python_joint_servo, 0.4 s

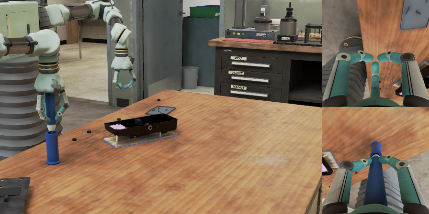R joints 86 62 -92 126 -126 103 15, 389 -282 159, -1 3 -100, -96 -28 0, 23, tips 0 -18 145, 18 7 146, -17 12 146. L joints 108 66 -127 123 107 -81 -81, 380 344 120, 0 0 -100, 94 34 0, 12, tips 0 14 133, 12 -7 133, -12 -7 133. Torso joints 364. Base. Camera 1161 -1546 576, -29 92 -26, 95 30 0
right.servo_j([1.504, 1.076, -1.600, 2.191, -2.195, 1.804, 0.267])
right.gripper.move(0.023)
right.move_thumb(0.000, -0.018, 0.145)
right.move_index(0.018, 0.007, 0.146)
right.move_middle(-0.017, 0.012, 0.146)
left.servo_j([1.878, 1.154, -2.221, 2.152, 1.873, -1.411, -1.415])
left.gripper.move(0.012)
left.move_thumb(0.000, 0.014, 0.133)
left.move_index(0.012, -0.007, 0.133)
left.move_middle(-0.012, -0.007, 0.133)
torso.move(0.364)
base.move(0.000, 0.000, 0.000)

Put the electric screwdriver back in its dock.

right.servo_j([1.487, 1.073, -1.604, 2.184, -2.203, 1.790, 0.270])
right.gripper.move(0.008)
right.move_thumb(0.000, 0.007, 0.130)
right.move_index(-0.015, -0.009, 0.123)
right.move_middle(0.015, -0.008, 0.122)
left.move_thumb(0.000, 0.014, 0.132)
